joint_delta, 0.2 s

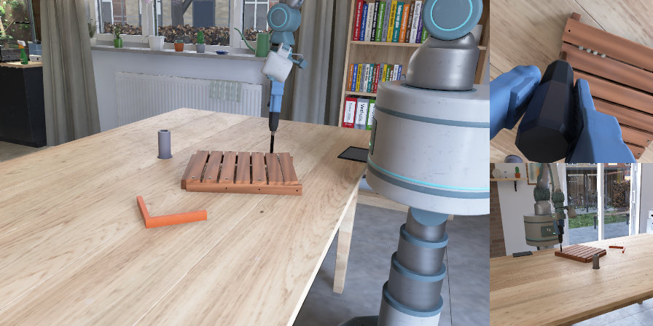R joints 2 33 128 4 17 -32, 455 -9 181, 4 2 -100, -42 91 0, 29. Torso joints 285. Base. Camera 65 1122 405, 37 -87 -32, -92 -40 3

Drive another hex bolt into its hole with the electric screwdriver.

R500498500499502501471 B500500500
